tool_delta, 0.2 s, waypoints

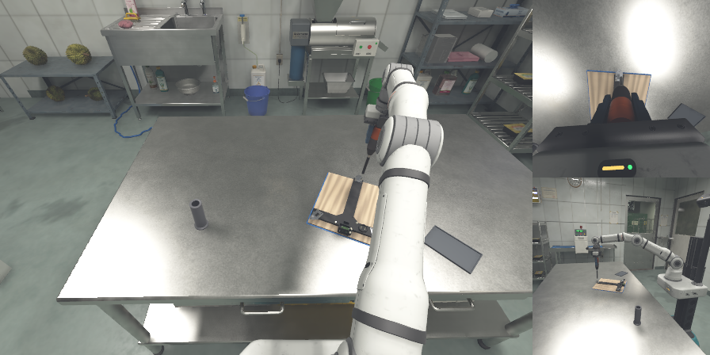R 381 523 745, -1 100 0, 96 0 -28, 36. Base. Head 0 43. Camera 731, 0 69 73, 100 0 0

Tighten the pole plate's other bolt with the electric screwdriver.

R500500499500500500464 B500500500
